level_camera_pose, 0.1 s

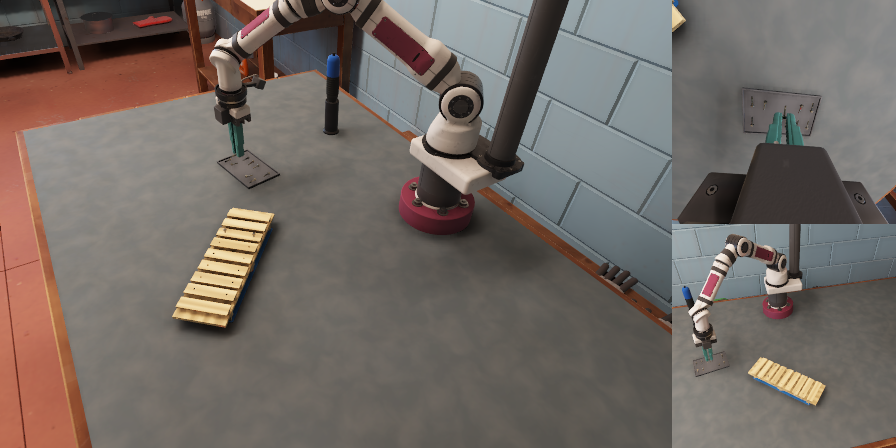R -217 616 975, -2 99 10, -69 -9 71, 6. Camera 685, 3 66 75, 100 -4 0
R446654494498599510431491571006

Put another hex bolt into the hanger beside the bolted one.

R446649484492596528419478554000
